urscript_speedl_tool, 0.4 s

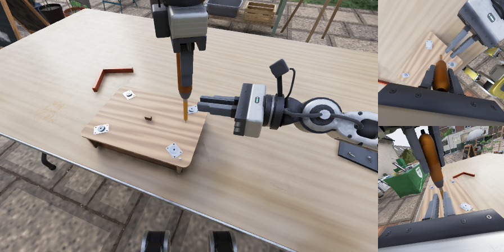R 34 266 271, -93 16 32, 33 4 94, 12. L -8 199 287, 0 100 0, 17 0 -99, 30. Base. Head 0 52. Camera 435, 0 79 62, 100 0 0

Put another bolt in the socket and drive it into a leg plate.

speedl(in_tool([0.049, 0.037, -0.211, -0.12, -0.59, 0.59]), a=5) # right
rq_move(232) # right
speedl(in_tool([0.023, -0.133, -0.003, 0.00, 0.00, 0.00]), a=5) # left
rq_move(254) # left
set_base([0.000, 0.000, 0.000])
set_head([0.00, 0.00])
